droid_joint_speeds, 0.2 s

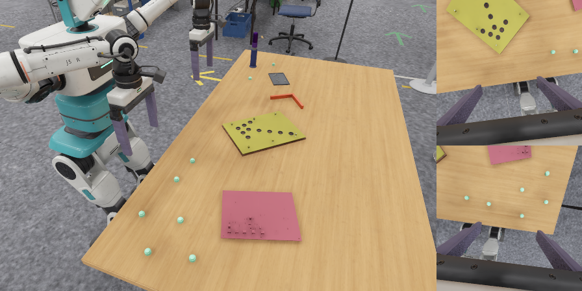R joints 134 49 -115 110 119 -90 55, 400 -229 288, 0 0 -100, 0 -100 0, 128. L joints 133 50 -114 110 118 -90 55, 400 230 288, 0 -1 -100, 0 -100 1, 128. Torso joints 330. Base. Camera 824 -743 783, -27 72 -64, 94 35 0

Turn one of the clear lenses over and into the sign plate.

[-0.03, -0.03, 0.00, 0.01, -0.01, 0.03, 0.03, 0.31, -0.03, 0.02, 0.01, -0.04, 0.03, 0.01, -0.04, 0.31, 0.000, 0.000, 0.000, 0.00]
